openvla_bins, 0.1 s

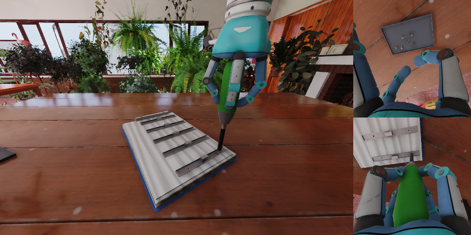R 105 -35 235, 0 90 43, 93 15 -33, 26, tips 0 -21 122, 20 0 122, 0 19 122, -21 0 122. L -486 -22 224, 0 91 42, 98 -8 18, 11, tips 0 12 111, 96 0 109, 0 -12 111, -93 0 111. Base. Head -24 25. Camera 217, 0 -91 -42

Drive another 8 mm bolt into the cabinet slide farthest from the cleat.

128 128 129 128 128 128 23 128 128 128 128 128 128 128 128 128 128 128 128 128 128 128 128 128 128 22 128 128 128 128 128 128 128 128 128 128 128 128 128 128 128 128 128
